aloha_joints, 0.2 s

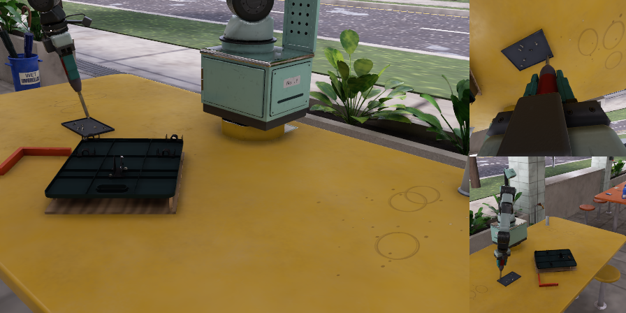R joints 37 51 -12 86 2 54 -30, 342 -416 157, -23 3 -97, -28 -96 4, 35. Camera 1030 854 479, -69 -61 -39, -67 74 2
[0.645, 0.894, -0.217, 1.502, 0.028, 0.940, -0.524, 0.38]

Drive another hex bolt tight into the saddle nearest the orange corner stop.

[0.547, 0.998, -0.224, 1.346, -0.105, 1.104, -0.594, 0.27]
